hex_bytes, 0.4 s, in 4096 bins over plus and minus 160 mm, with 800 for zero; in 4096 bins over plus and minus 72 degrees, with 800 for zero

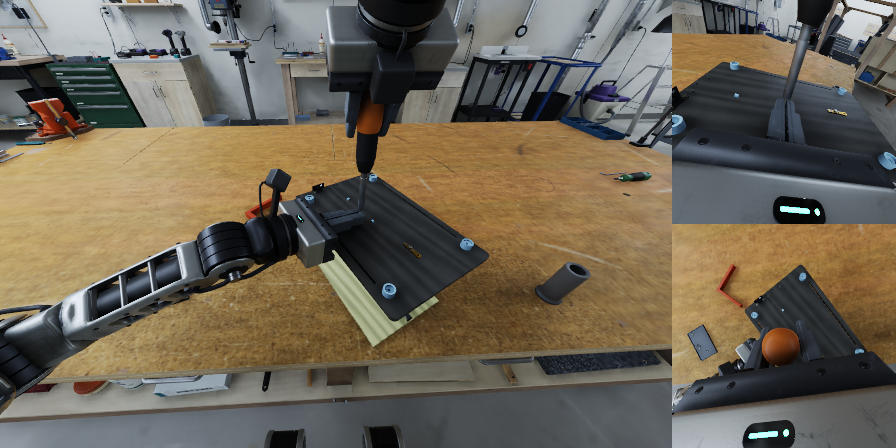R 42 105 316, -5 87 49, 99 0 10, 34. L 34 256 301, 85 16 51, 52 0 -86, 1. Base. Head -2 42. Camera 449, 0 67 74, 100 0 0

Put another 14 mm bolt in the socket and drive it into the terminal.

7F57FE817800800800C6D7F280380D80088F7FEFEE800800800800800
